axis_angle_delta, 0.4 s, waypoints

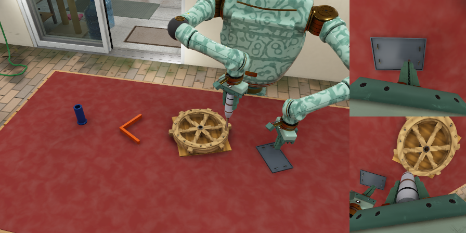R 479 -27 194, 1 0 -100, -34 -94 -1, 37. L 486 202 41, 4 -8 -100, -89 -45 1, 2. Base. Camera 1419 131 985, -67 -29 -68, -39 92 -1

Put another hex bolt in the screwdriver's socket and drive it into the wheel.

right position: -0.1 -0.1 -0.4; rotation: 0.40 0.91 -0.05 0.2; gripper: 2.7
left position: -1.7 -5.5 1.7; rotation: -0.82 -0.22 -0.53 41.0; gripper: 0.0
